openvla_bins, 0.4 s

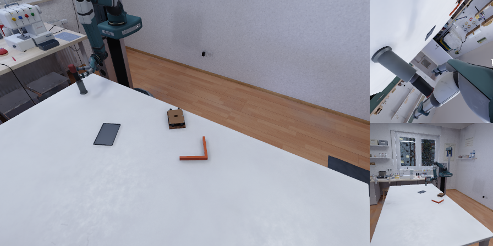R -645 -302 1184, -75 46 -47, 66 51 -56, 96, tips 15 -12 123, 21 106 124, 4 106 126. Base. Camera 780, 2 -70 -71

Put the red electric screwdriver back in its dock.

159 114 142 128 117 120 255 128 128 128 128 128 128 128 128 128 128 128 128
